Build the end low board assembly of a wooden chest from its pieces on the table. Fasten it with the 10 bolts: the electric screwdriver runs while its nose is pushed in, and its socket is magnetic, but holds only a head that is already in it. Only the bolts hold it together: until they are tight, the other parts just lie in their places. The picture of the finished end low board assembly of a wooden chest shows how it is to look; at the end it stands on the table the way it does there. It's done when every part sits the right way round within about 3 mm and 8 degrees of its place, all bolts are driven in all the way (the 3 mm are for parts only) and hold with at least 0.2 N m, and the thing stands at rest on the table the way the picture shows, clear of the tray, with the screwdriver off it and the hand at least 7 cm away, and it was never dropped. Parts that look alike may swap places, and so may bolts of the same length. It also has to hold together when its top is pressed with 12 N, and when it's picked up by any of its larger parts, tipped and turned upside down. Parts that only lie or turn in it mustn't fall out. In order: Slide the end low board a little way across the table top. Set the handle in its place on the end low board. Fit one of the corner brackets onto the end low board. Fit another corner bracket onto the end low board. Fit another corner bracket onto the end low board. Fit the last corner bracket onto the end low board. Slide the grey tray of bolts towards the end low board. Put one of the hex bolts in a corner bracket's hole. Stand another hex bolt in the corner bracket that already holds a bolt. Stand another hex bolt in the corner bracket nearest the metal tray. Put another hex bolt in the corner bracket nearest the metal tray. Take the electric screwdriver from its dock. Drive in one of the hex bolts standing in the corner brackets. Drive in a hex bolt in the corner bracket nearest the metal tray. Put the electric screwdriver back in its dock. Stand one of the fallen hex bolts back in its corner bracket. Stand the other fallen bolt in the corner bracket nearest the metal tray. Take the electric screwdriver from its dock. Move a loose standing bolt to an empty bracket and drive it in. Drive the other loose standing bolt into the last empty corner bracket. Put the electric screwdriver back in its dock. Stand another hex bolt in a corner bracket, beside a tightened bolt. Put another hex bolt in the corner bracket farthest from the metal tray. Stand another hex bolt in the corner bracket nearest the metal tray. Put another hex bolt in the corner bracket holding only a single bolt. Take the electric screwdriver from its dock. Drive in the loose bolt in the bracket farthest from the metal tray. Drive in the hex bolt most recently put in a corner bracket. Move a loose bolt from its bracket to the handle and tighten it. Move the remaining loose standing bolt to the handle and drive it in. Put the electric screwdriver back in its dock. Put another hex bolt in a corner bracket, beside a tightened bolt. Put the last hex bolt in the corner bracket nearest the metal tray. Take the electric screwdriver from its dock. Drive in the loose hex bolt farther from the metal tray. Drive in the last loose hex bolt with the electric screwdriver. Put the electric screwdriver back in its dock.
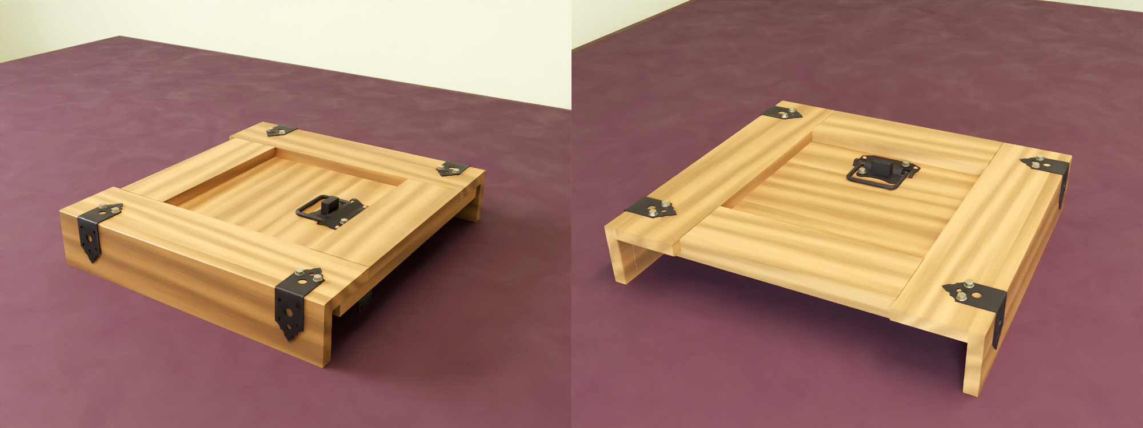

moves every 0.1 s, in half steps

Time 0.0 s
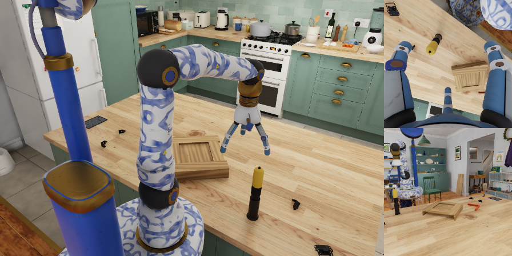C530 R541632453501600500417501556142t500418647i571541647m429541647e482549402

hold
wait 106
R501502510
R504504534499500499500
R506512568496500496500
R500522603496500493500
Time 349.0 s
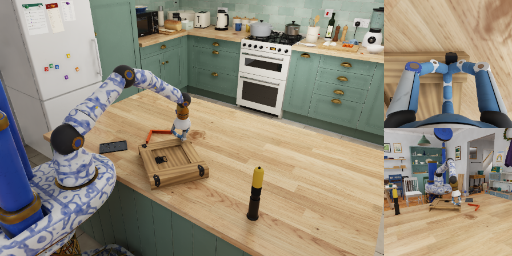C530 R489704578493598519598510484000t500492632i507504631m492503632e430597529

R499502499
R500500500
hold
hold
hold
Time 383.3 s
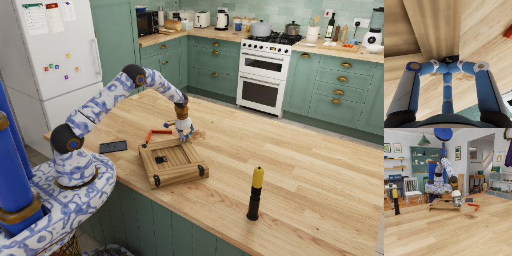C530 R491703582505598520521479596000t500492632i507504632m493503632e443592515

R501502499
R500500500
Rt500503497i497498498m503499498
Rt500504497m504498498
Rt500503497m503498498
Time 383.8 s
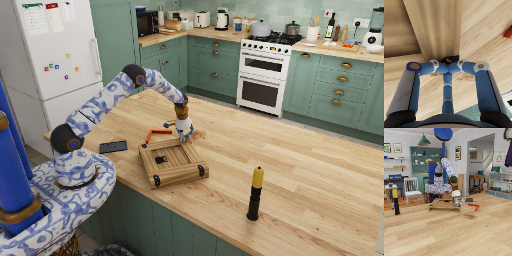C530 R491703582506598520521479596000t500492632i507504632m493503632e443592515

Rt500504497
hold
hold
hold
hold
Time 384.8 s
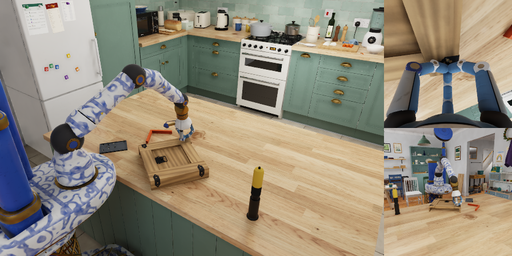C530 R491703582505598520521479596000t500492633i507504632m493503632e443592515

Ri497497498
R501500499
hold
hold
R500500500
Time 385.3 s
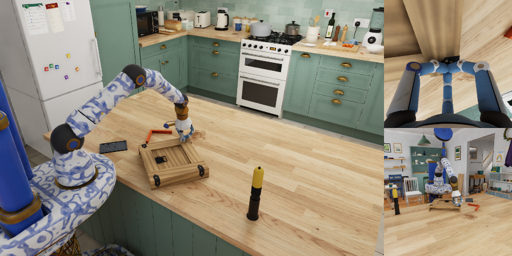C530 R491704582505598520521479596000t500492632i507503632m493503632e443592515

R500502500
hold
hold
R500500500
Ri497498498
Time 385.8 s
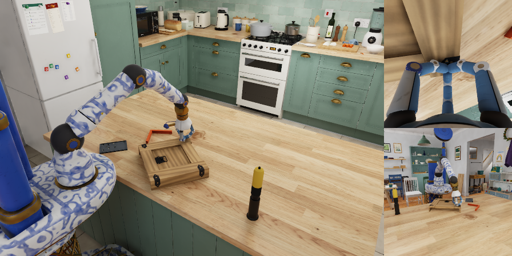C530 R491704582505598520521479596000t500492632i507503632m493503632e443592516

hold
hold
hold
hold
R499500499
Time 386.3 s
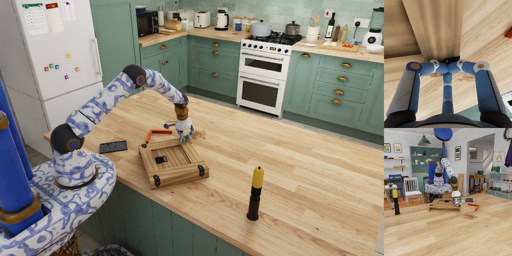C530 R491704582505598520521479596000t500492632i507503632m493503632e443592516

hold
R501502499
hold
hold
R501502501
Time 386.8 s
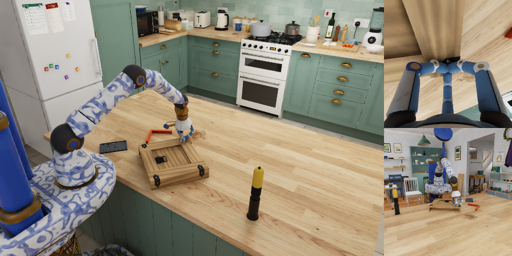C530 R491704582505598520521479596000t500493632i507503632m493503632e443592516

R500502503
R499500501
hold
R499502499
hold
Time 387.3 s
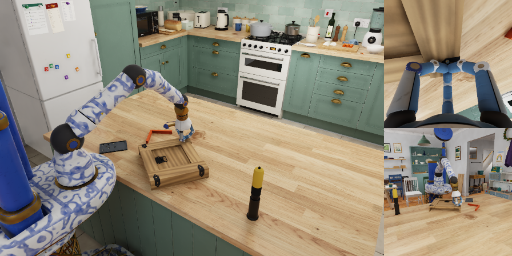C530 R490704582506598520521479596000t500493632i507503632m493503632e443593516

hold
hold
R500500497
R501500499
Rt500504496
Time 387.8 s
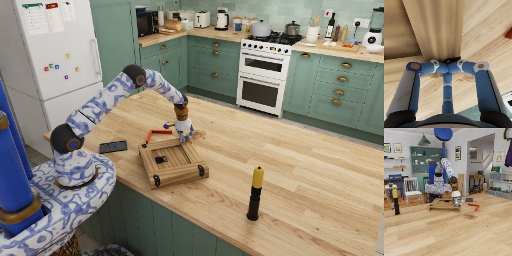C530 R490704582505598520521479596000t500493632i507503632m493503632e443592515

hold
hold
hold
Ri497499498
Re509502492
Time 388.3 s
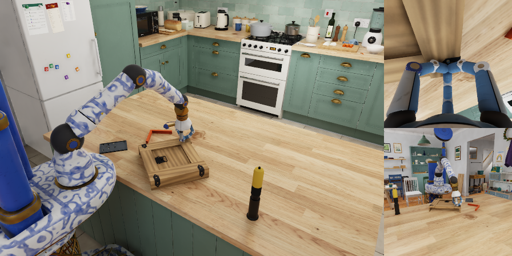C530 R490704582505598520521479596000t500493632i507503632m493503632e443592516

Rt500503498i498499499m502499499
Rt500501500i499500500m501500500
Rt500499500i501500500m499500500
Rt500498500m498501500
Rt500497500i502501500m497501500
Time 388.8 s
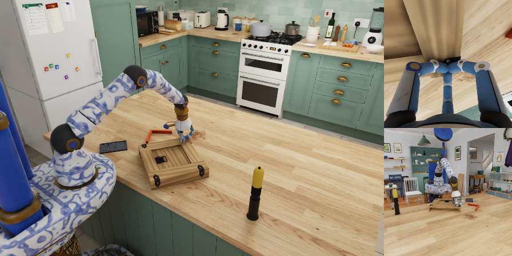C530 R491704582506598520521479596001t500492633i508504632m492503632e445593514

Rt500497500i503502500m497502500
Rt500495500i505503500m496502500
Ri503503501m497502501
Ri502502501m498502501
hold
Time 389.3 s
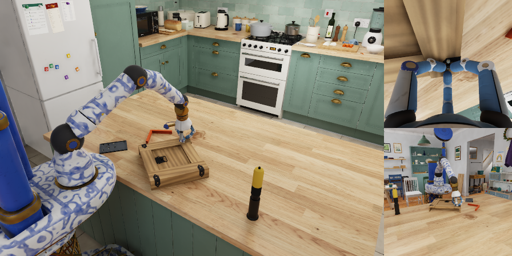C530 R491704582505598520521479596011t500487632i512506632m488506632e445593514

Rt500498500
hold
hold
R500492500t500499501
R500486500
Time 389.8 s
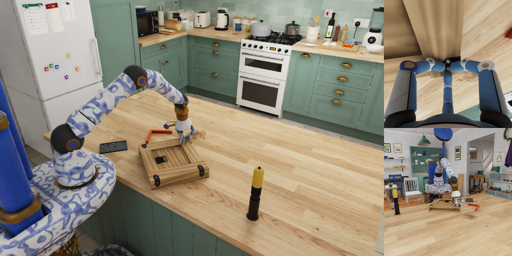C530 R491704582506598520521479596013t500485632i512507632m488507633e444592514

R501482501496500501500t500500501
R510482505490500504500t500501500
R519486509483500505500
R525488509476498506500
R524490508476498506500
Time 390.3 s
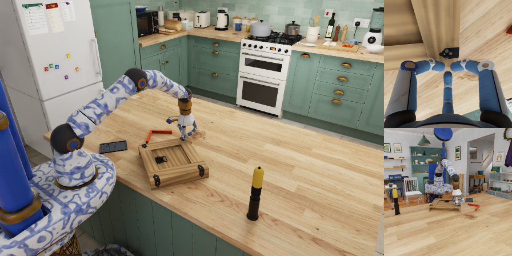C530 R493700582503599511521489597012t500485633i512507632m488507633e444598519

R517492506481500504500
R510496502490500501500
hold
R500500500
hold
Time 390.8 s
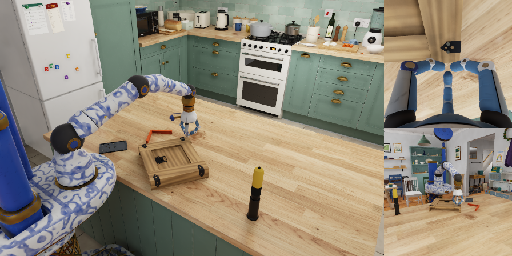C530 R496700583500600499521501598012t500485633i512507632m488507633e445606522

hold
hold
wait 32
R492494500
R473484500
R448482500500498500500
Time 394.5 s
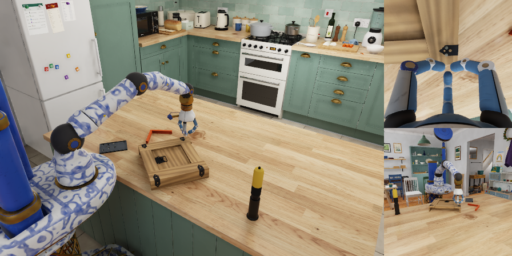C530 R492698583500600500521500598012t500485633i512507632m488507633e443602522

R424490500500496500500
R402498501499496501500
R394502500499496501500
R392502502499494501500
R395500502500494500500
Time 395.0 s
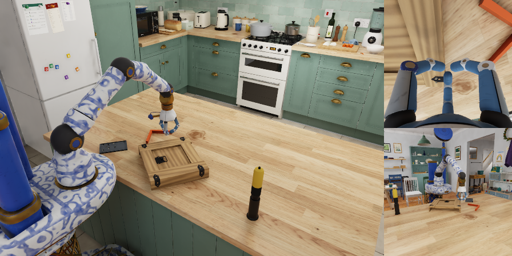C530 R466698583501600500516500599012t500485633i512507632m488507633e432587522

R395500502500494500500
R395500502499494501500
R394502500499494501500
R397502501499496501500
R398500499499496501500m499501500
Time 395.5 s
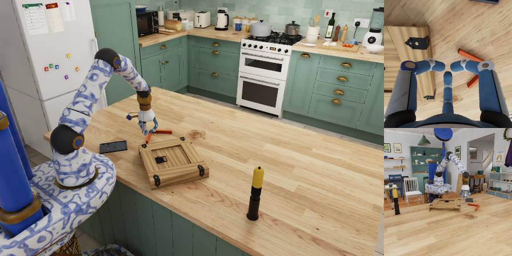C530 R441698584501600500512500599012t500485633i512507632m488507633e418578523

R397500498499494501500
R395500499500494500500
R394502503500494500500
R392504505
R394508503499496501500
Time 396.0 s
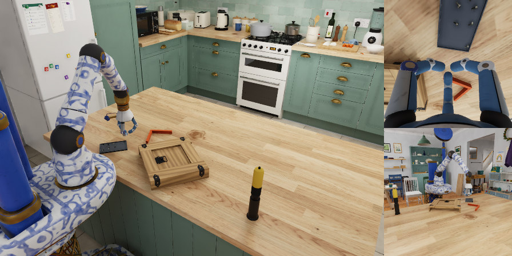C530 R412699584501600500507500600013t500485633i512507632m487508633e404574524

R412520500499494501500
R445542499
R476554501
R493546501501500501500
R499530499
